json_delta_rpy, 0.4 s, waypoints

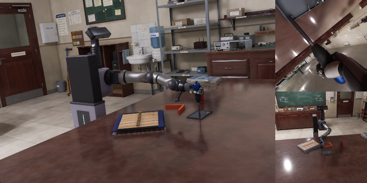R -87 -883 160, -71 -70 -7, 70 -71 -4, 0, tips 13 41 102, 18 48 103, 3 35 103, -10 44 101. Base. Camera -1496 -1586 526, 76 61 -20, 60 -79 -11

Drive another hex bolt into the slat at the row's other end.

{"arm": {"position": {"x": 5.8, "y": 0.9, "z": 7.5}, "rotation": {"roll": 0.2, "pitch": -0.2, "yaw": 0.0}, "thumb": {"thumb_x": -0.7, "thumb_y": 8.7, "thumb_z": -3.9}, "index": {"index_x": -1.0, "index_y": -6.8, "index_z": -2.9}, "middle": {"middle_x": 0.7, "middle_y": -3.0, "middle_z": -1.6}, "ring": {"ring_x": 0.0, "ring_y": -0.2, "ring_z": 0.0}}, "base": {"forward": -0.1, "left": 0.0, "turn_left": 0.0}}
